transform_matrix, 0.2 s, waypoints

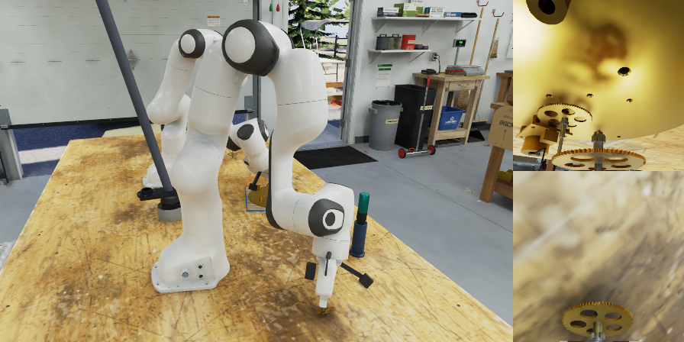R 307 -621 36, -24 -32 -92, -52 -75 40, 18. L 421 32 72, 48 20 -85, -42 91 -2, 4. Camera -75 -1236 654, 29 88 -37, 95 -32 0
right matrix: 0.819 -0.520 -0.245 0.307 -0.574 -0.753 -0.321 -0.621 -0.018 0.403 -0.915 0.036; gripper: 0.018
left matrix: -0.767 -0.423 0.483 0.421 -0.372 0.906 0.203 0.032 -0.524 -0.024 -0.852 0.072; gripper: 0.004

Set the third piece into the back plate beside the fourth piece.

right matrix: 0.824 -0.517 -0.230 0.306 -0.566 -0.755 -0.330 -0.623 -0.003 0.403 -0.915 0.033
left matrix: -0.678 -0.595 0.431 0.412 -0.513 0.804 0.302 0.046 -0.526 -0.016 -0.850 0.069; gripper: 0.000
